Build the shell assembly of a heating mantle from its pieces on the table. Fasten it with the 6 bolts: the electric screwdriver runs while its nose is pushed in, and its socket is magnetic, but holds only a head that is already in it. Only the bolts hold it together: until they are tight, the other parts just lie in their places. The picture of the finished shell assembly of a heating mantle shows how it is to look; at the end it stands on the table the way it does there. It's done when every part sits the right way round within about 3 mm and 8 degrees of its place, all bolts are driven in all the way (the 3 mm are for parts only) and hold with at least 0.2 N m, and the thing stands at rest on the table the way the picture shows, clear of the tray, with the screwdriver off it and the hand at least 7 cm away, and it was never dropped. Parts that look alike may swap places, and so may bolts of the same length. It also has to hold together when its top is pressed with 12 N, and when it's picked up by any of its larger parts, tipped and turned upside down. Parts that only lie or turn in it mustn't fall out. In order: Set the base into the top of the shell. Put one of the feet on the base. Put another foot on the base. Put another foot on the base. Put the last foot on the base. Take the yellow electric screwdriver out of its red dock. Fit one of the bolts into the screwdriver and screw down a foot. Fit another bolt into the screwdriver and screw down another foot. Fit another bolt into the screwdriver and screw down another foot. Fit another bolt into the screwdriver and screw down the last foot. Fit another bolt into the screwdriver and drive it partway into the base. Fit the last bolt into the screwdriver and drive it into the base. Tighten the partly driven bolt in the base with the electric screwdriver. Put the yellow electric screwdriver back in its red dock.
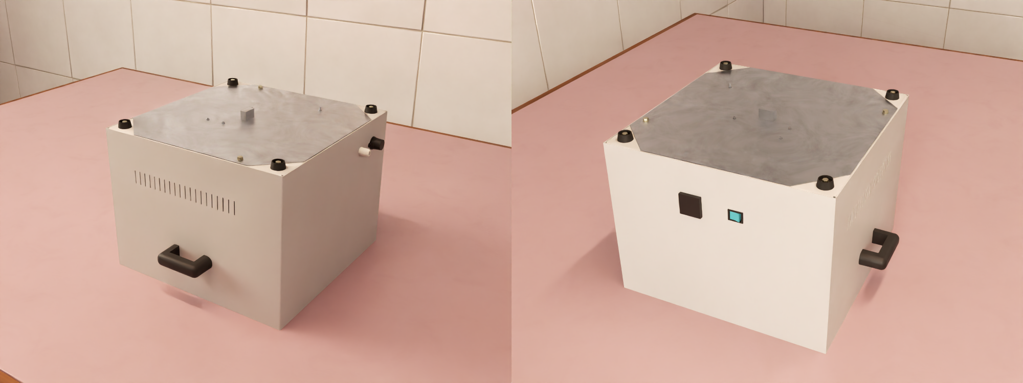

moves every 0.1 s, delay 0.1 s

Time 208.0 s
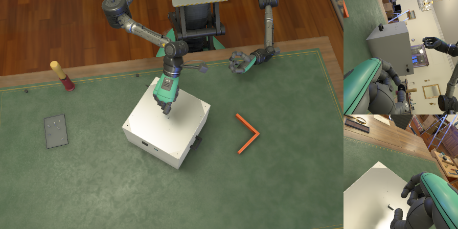C569 R509756361511599487468491406013t518527606i517566608m506543575r490540566l479539559e449731446 L567787430411458515526478594003t517466606i518440607m507456568r490459561l479460555e625804530

R539502538482475485500
R536502544483475485500
R535500544483475485500
R534503543483474486500
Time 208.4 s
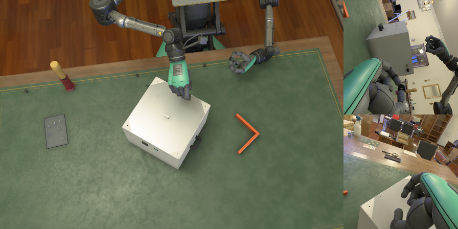C569 R526756377538588472498471404013t518527606i517566608m506543575r490540566l479539559e435739456 L567787430411458515526478594003t517466606i518440607m507456568r490459561l479460555e626804530

R533506543483474486500
R531513544483475485500
R529519544483475485500
R525524541484475486500
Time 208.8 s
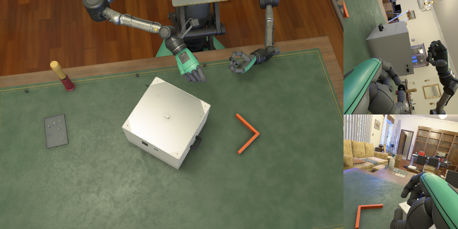C569 R539760395564571471522446419013t518527606i517566608m506543575r490540566l479539559e426747466 L567787430411458515526478594003t517466606i518440607m507456568r490459561l479460555e626804530

R522526537485476487500
R517527533486479488500
R513526529488482490500
R509525525490484491500
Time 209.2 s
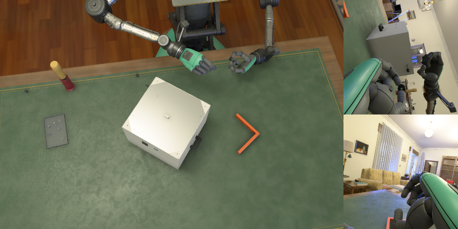C569 R547769408581555480533429437013t518527606i517566608m506543575r490540566l479539559e425759472 L567787430411458515526478594003t517466606i518440607m507456568r490459561l479460555e626804530

R511526525489483490500
R517532528486479488500e529558520
R524533526486480488500
R531528519490486492500 Lt501498499
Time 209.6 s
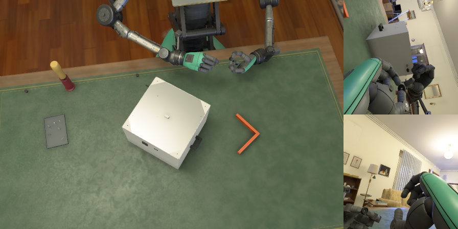C569 R554782421592538496534413464013t518527606i517566608m506543575r490540566l479539559e436786482 L567787430411458515526478594003t517466606i518440608m507456568r490459561l479460555e626804530

R531518511495492496500
R523510504
R513505501
R505502500500500500500
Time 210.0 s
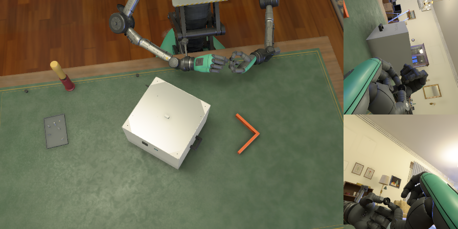C569 R564787424594534501533411470013t518527606i517566608m506543575r490540566l479539559e445792480 L567787430411458515526478594003t518466606i518440607m507456568r490459561l479460555e626804530

Lt500498499
R500500500
hold
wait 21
Lt499498499
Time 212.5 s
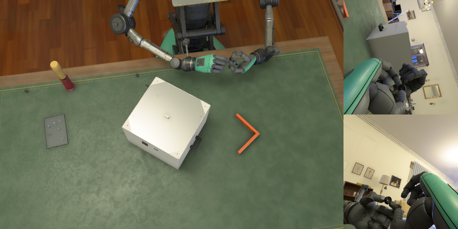C569 R565787424594534501533411470013t518527606i517566608m506543575r490540566l479539559e445792479 L567787430411458515526478594003t518466606i518440608m507456568r490459561l479460555e626804530

hold
R500500501500499500500
R501500502501497499500 Lt500498499
R502499504502494498500
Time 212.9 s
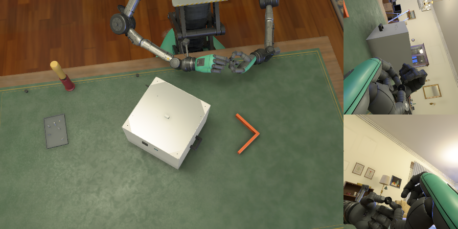C569 R565787425594534503533410470013t518527606i517566608m506543575r490540566l479539559e446792479 L567787430411458515526478594003t517466606i518440608m507456568r490459561l479460555e626804530

R505499507503490497500
R508499508504488496500
R509500508504489496500
R509501507503492497500
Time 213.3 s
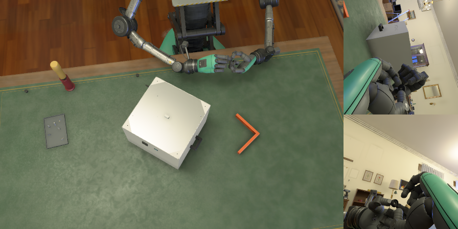C569 R567787429594528519533410470013t518527606i517566608m506543575r490540566l479539559e449792475 L567787430411458515526478594003t517466606i518440608m507456568r490459561l479460555e626804530

R508501505
R506501503 Lt501498499
R504501501
R503501500
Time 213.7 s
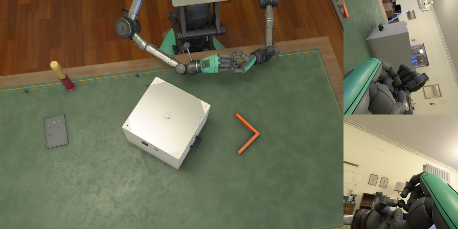C569 R570787430594527522533410470013t518527606i517566608m506543575r490540566l479539559e452793474 L567787430411458515526478594003t518466606i518440608m507456568r490459561l479460555e626804530

R502500500
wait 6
Rt500501500i500499500
R500499499
R500499498
